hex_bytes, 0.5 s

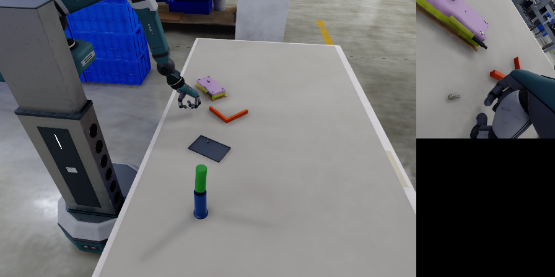R -92 766 1078, -12 98 -12, 98 14 14, 8, tips 18 30 107, 18 63 108, 7 44 74. Base. Camera 1551, 0 66 75, 100 0 0

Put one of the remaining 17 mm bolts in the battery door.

8607FA80169667966DEA4800800800800800800800800800800800800
